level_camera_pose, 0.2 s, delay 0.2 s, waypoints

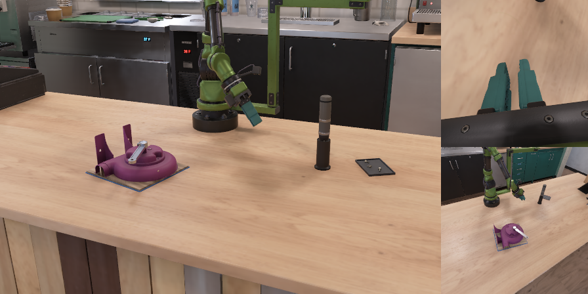R 98 502 1543, 51 79 -33, 9 -43 -90, 16. Camera 614, -1 36 93, 100 2 0
R525625636551579467509457410016

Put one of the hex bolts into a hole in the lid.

R543630632561569460482464409016
